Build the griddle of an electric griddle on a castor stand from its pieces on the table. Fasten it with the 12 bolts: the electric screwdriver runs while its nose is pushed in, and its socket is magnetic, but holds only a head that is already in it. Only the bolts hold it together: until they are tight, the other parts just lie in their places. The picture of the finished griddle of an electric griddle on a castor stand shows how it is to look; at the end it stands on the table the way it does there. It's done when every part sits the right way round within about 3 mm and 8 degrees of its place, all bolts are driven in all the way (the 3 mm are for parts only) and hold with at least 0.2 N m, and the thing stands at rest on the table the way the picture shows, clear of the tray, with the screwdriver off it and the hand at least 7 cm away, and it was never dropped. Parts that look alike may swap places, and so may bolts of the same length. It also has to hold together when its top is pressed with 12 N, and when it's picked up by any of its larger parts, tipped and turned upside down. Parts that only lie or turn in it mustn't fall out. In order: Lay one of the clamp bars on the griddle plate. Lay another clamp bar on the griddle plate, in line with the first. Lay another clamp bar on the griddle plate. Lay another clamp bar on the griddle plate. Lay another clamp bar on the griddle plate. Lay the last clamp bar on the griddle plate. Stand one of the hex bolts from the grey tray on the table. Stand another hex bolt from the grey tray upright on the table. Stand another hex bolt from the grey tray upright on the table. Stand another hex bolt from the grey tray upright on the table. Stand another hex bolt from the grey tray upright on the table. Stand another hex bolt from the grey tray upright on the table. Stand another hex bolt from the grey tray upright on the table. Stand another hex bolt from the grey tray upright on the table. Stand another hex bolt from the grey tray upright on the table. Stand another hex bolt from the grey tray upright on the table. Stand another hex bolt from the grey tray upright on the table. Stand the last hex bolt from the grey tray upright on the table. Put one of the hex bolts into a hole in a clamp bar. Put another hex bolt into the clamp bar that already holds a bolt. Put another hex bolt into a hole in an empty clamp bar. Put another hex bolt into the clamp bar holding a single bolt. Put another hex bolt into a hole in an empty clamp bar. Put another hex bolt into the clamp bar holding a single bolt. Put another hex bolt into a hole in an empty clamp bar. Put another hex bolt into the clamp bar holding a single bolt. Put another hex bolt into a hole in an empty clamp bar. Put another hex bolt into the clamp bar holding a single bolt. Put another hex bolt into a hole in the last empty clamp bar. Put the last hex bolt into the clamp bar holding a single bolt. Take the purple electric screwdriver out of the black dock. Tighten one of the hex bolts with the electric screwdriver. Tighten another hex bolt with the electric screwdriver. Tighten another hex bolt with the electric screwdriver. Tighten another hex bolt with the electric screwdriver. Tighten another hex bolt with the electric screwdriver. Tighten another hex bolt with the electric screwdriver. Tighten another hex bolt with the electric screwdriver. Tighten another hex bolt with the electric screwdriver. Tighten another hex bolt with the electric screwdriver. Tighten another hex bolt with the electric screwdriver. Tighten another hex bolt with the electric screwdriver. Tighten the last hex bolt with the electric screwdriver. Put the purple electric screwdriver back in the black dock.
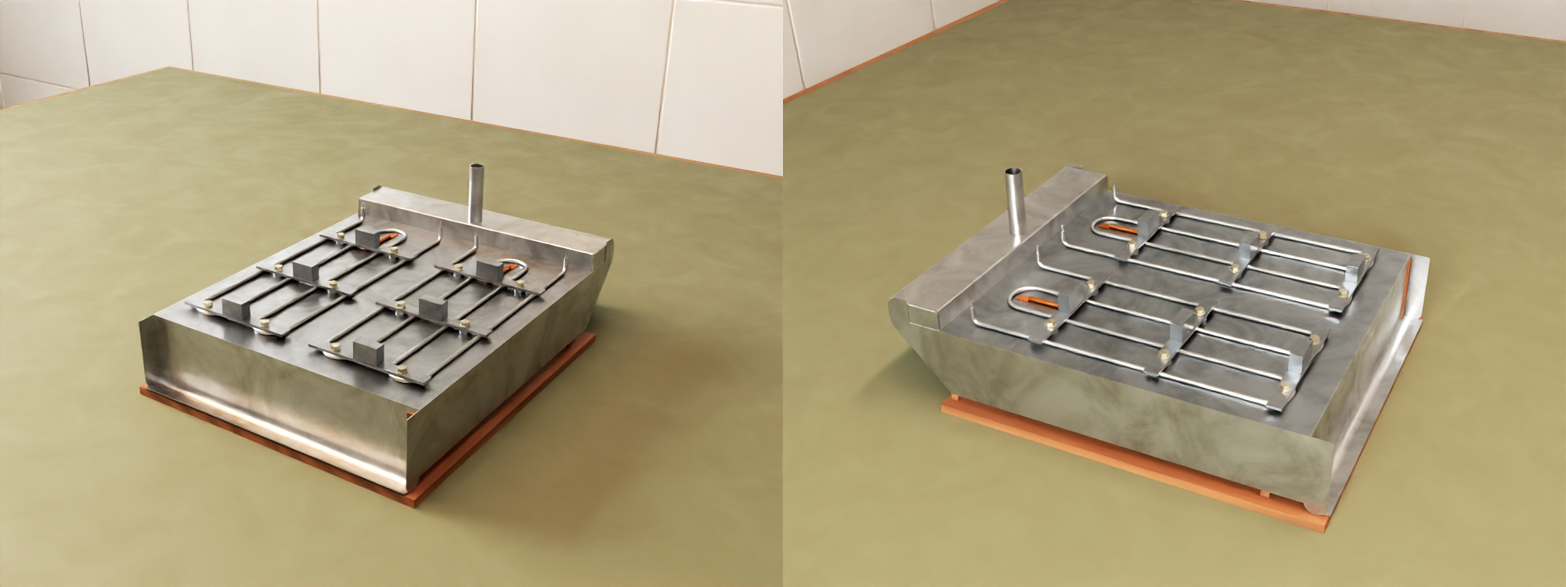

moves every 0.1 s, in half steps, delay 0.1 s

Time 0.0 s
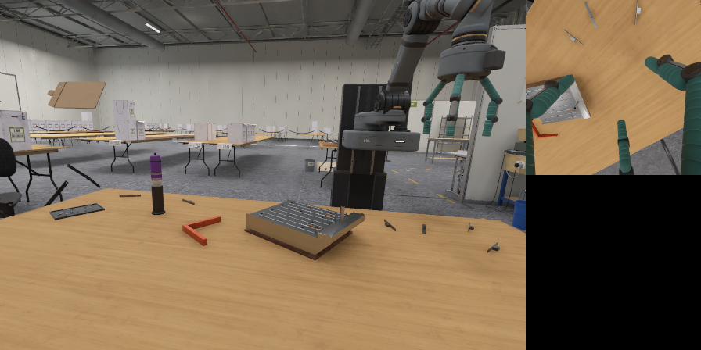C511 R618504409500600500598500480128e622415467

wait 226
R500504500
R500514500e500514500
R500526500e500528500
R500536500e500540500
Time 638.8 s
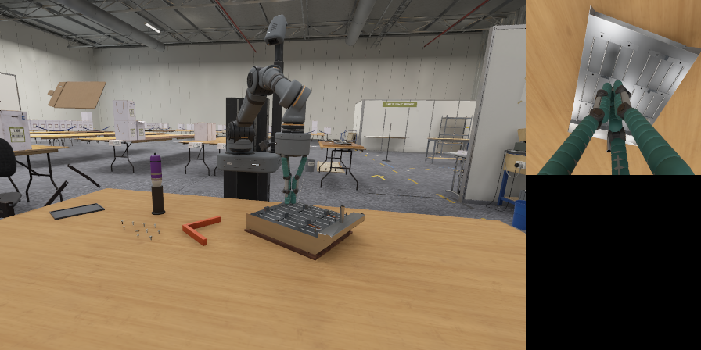C511 R527555433500600501468499595006e502465483

R594500495
R581500498
R564500498
R542506497
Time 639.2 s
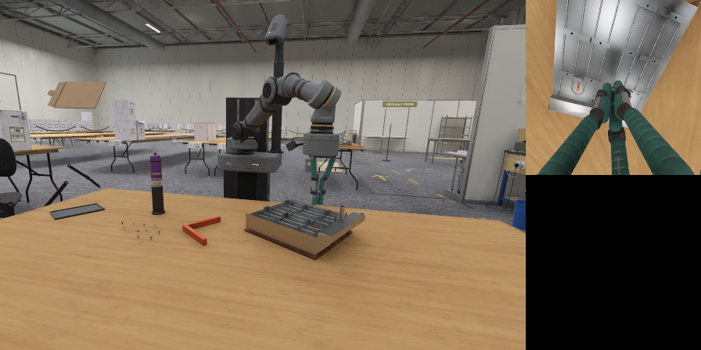C511 R545555433500600501468499595006e514473481

R524514498498500499500
R511520498
R506522499
R500518500
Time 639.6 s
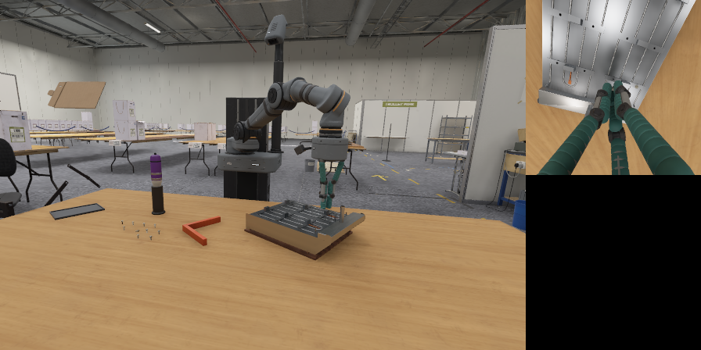C511 R548559432500600501468499595006e517476481

R500512500
hold
hold
R500500500
hold
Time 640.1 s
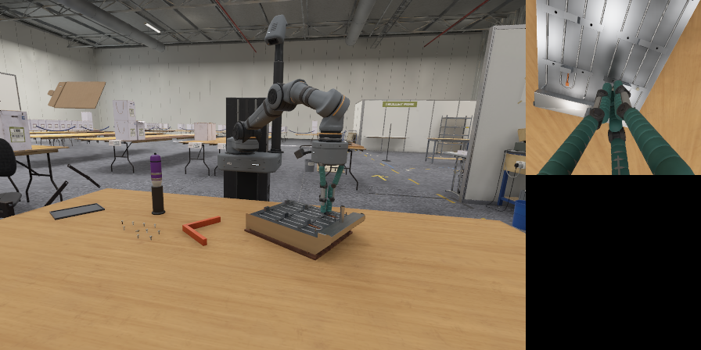C511 R548560432500600501468500595006e517476481

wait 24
R499500502
R496502502497500500500
R496504502
R495506504497500500500
R494508501
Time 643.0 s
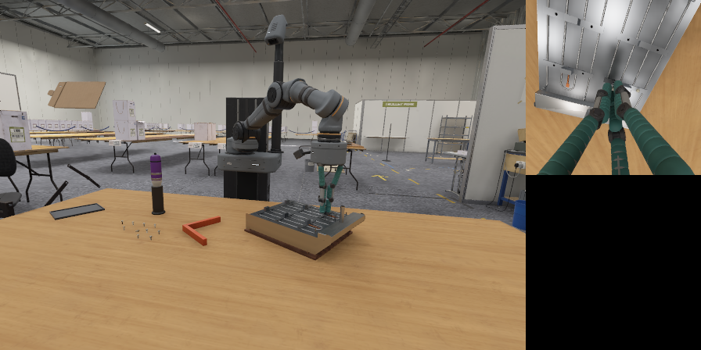C511 R548561433500600499468501595006e516474482

R497506500
R499504502
R500504500
hold
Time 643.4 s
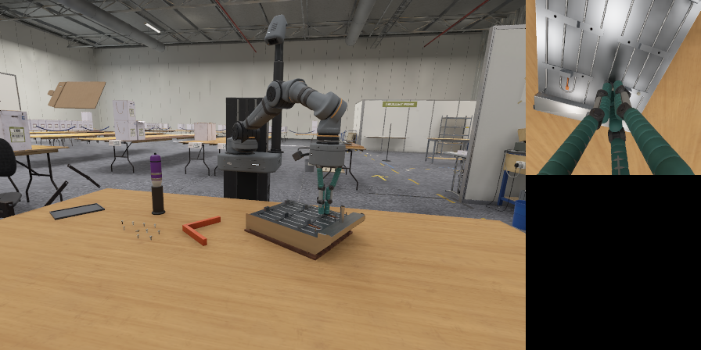C511 R547562433500600499468501595006e516474482

hold
hold
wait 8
R500504500
R500510500
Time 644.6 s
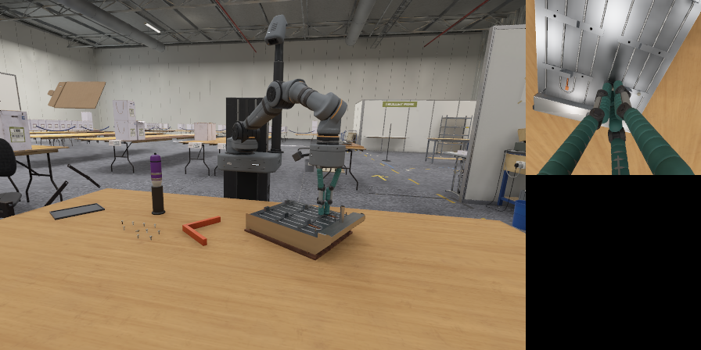C511 R547563433500600498468501595006e516474482

R500512500
R500510500e504508505
hold
R500500500e497496498
